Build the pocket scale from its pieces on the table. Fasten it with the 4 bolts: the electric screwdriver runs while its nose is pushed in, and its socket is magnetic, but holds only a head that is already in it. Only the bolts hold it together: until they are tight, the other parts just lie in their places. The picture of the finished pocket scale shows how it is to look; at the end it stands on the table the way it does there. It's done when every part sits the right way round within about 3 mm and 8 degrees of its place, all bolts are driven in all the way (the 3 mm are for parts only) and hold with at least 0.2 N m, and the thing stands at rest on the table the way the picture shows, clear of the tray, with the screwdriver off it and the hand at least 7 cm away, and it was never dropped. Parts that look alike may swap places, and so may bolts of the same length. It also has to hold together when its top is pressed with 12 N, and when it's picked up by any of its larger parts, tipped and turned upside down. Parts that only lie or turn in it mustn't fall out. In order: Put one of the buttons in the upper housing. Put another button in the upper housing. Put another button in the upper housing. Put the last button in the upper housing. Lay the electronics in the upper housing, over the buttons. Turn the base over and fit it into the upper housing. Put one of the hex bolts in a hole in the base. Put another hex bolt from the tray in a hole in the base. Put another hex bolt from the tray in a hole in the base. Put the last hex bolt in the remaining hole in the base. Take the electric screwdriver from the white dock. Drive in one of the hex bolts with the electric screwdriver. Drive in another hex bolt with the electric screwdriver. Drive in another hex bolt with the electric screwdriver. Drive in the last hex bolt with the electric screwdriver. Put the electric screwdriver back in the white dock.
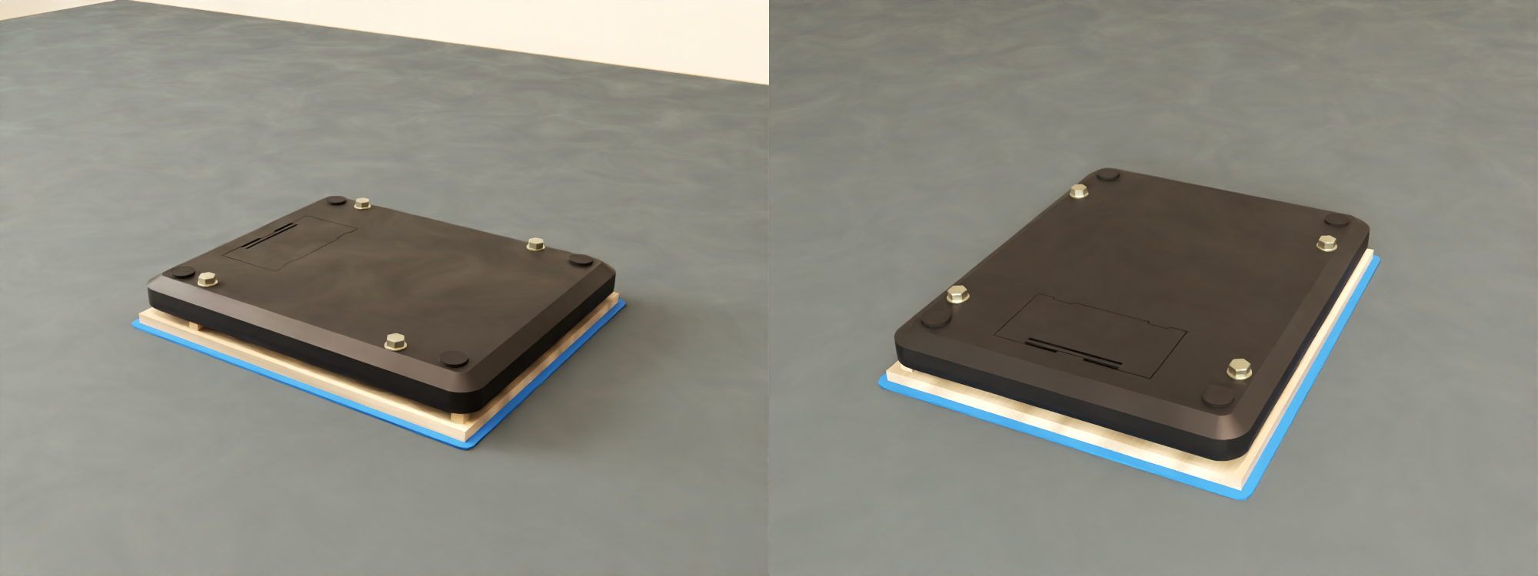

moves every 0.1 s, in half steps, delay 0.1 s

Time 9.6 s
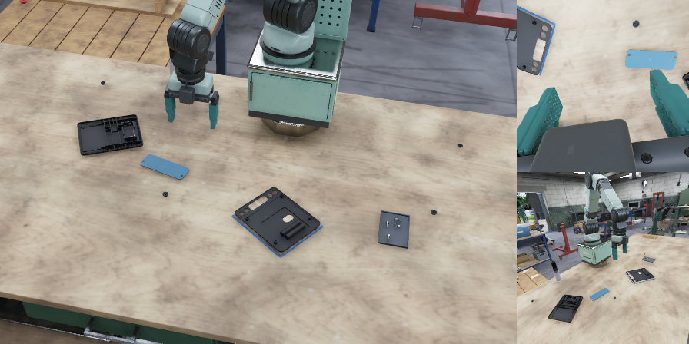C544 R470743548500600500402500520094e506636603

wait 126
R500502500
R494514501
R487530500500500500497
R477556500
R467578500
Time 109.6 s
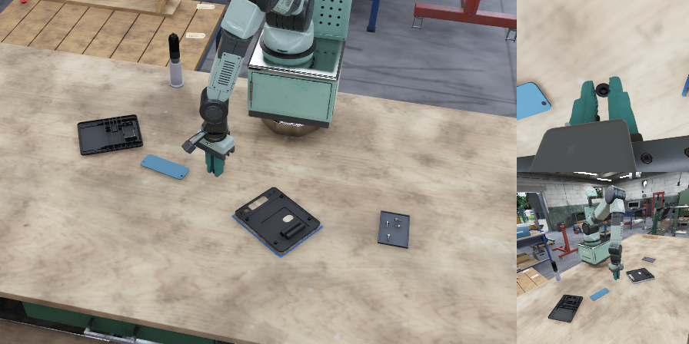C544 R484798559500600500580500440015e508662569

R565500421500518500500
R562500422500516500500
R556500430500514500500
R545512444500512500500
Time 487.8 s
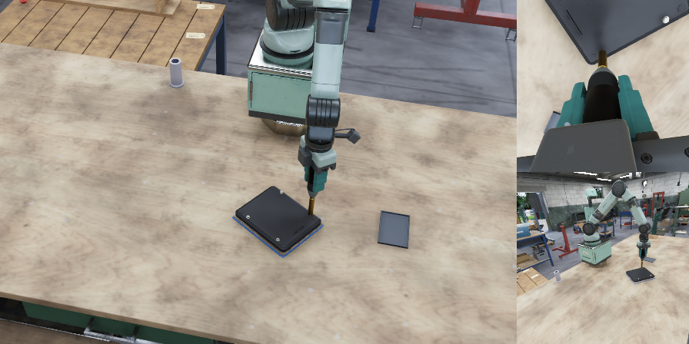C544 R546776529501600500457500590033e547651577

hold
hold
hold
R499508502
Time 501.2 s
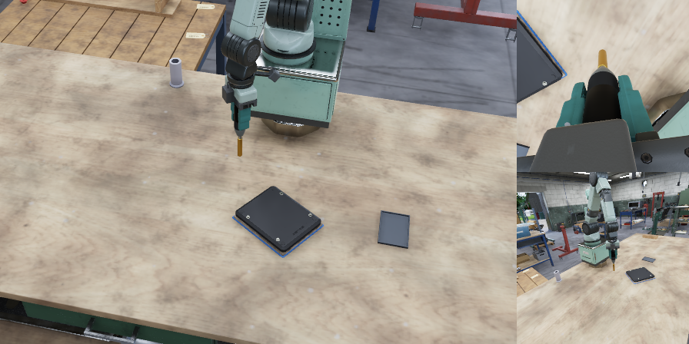C544 R497764575500600500457500590033e520632603

R424484578
R427484580
R432486579
R437484583
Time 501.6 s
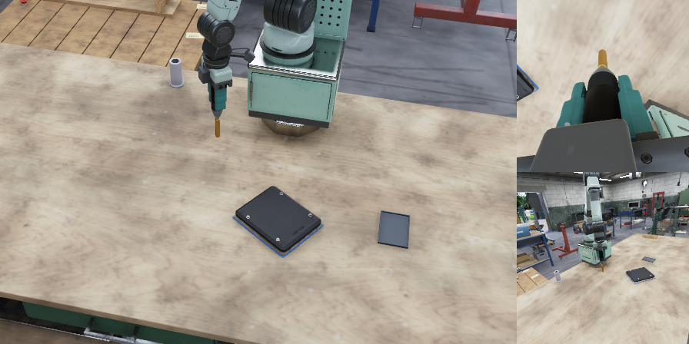C544 R481761592500600500456500590033e512630612

R438484588
R441484591
R445484592
R451484594
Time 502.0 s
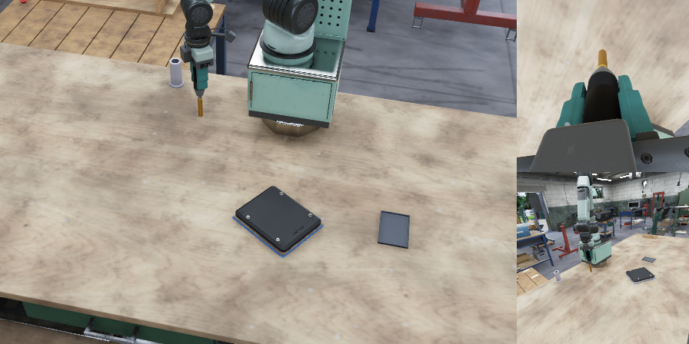C544 R468758610500600500456500590033e508629621

R453486595
R457486596
R461484598
R465484602
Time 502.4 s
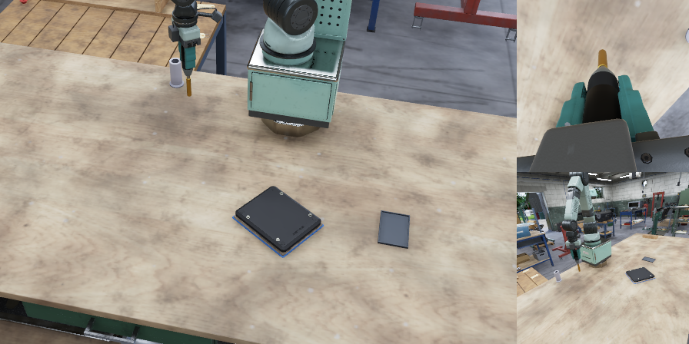C544 R460756628500600500456500590033e504628629

R467484603
R468486601
R469486600
R470486603
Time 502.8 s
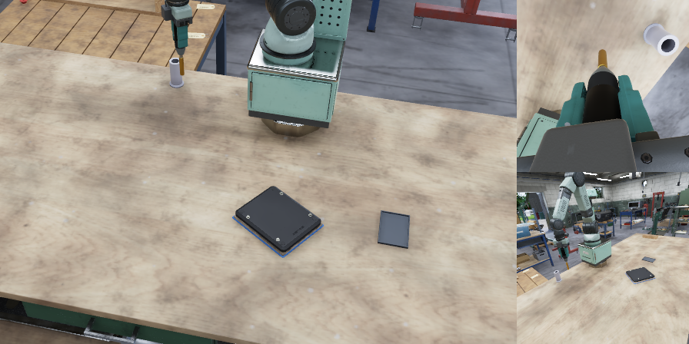C544 R452752653500600500456500590033e501629636

R471486601
R471494598
R472508589
R483534555
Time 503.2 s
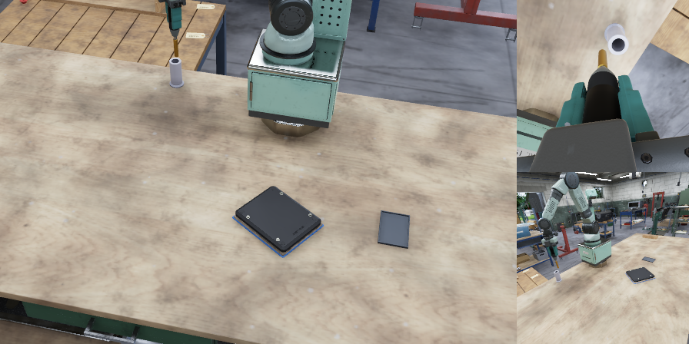C544 R446751674500600500457500590033e494632642

R495554519
R500562500
R501560498
R500568500
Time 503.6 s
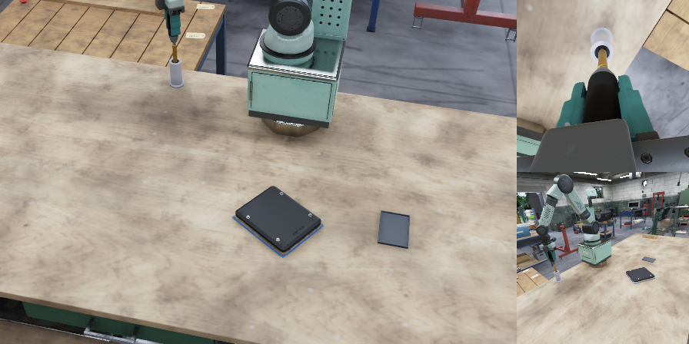C544 R444762679500600501456499590033e484637647

R501574498
R501564498
R500548500
R500530500
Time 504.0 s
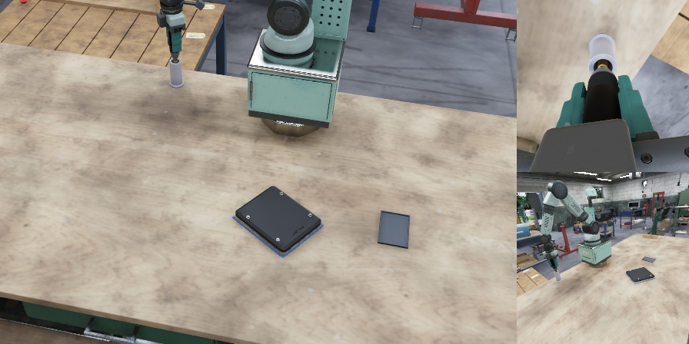C544 R444776679500600501456499590033e474645652

R500520500
R500512500
R500508500
hold
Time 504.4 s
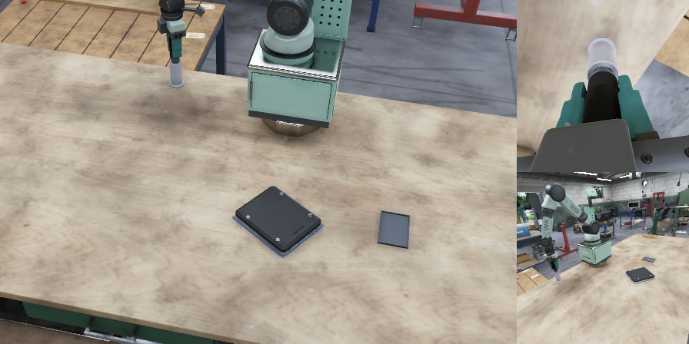C544 R444781679500600501457499590033e471648655

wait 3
Re502500507
R503502500500500500517
hold
hold
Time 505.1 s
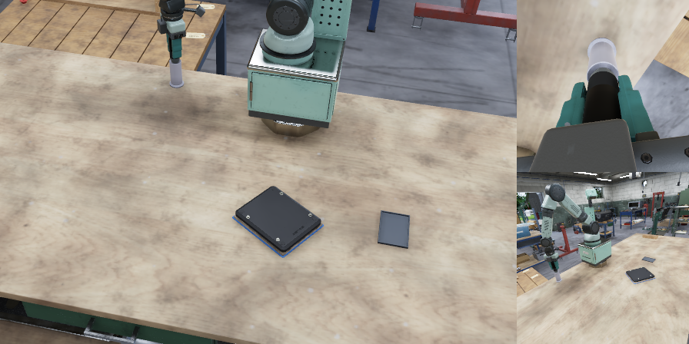C544 R444781679499600501457499590038e471648656

hold
hold
R499490502
R499476502
R500452500
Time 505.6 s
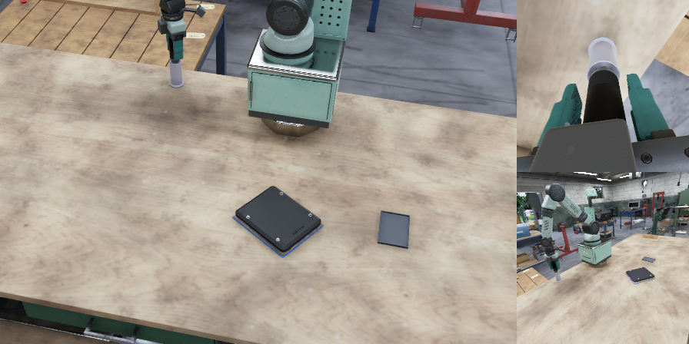C544 R444781679499600501457499590050e471648656

R501428498
R498414499
R497408500
R500426500
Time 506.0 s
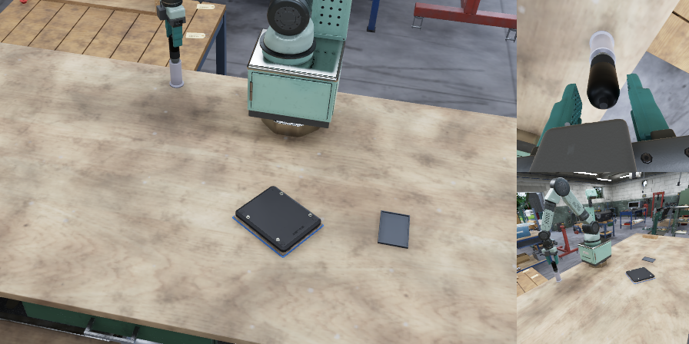C544 R444767679499600501457499590050e480640651

R502452501
R502476501
hold
R498498499
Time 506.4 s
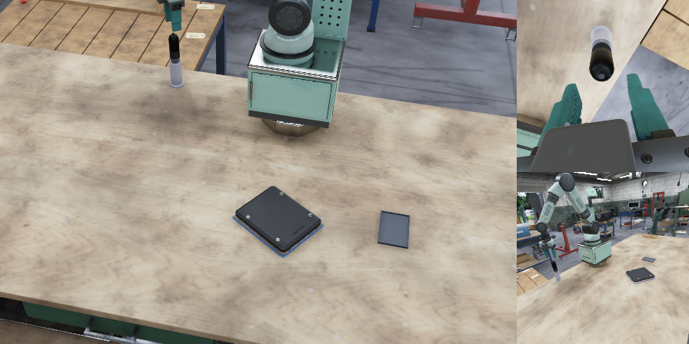C544 R445755679499600501457499590050e488634647

hold
R500500500e503500510
hold
hold
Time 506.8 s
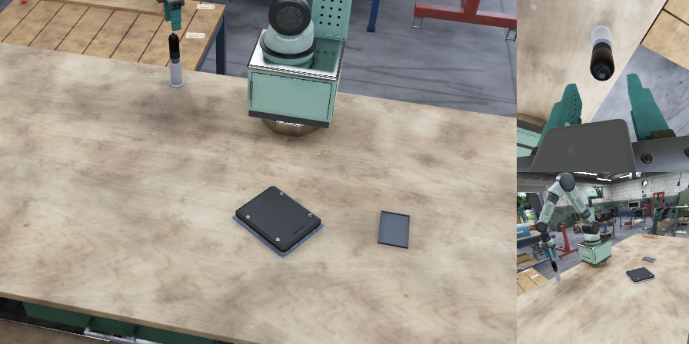C544 R444755679500600501456499590050e489634648

hold
hold
hold
hold
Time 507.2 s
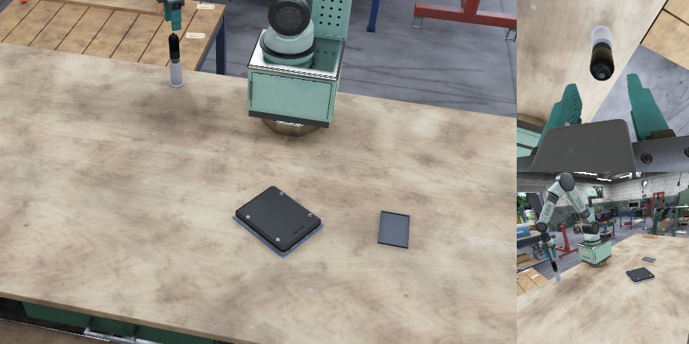C544 R444755679499600501457499590050e489634648

hold
hold
hold
hold
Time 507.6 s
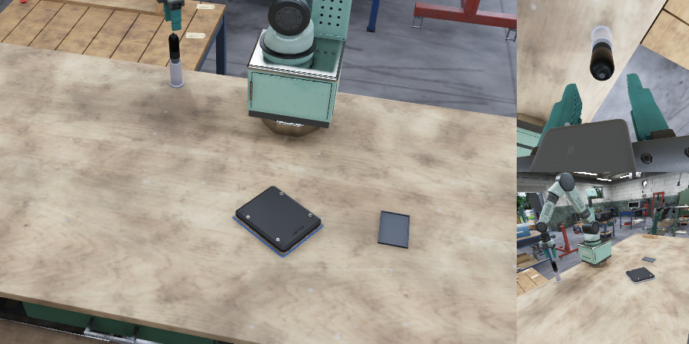C544 R444755679499600501457499590050e489634648

done
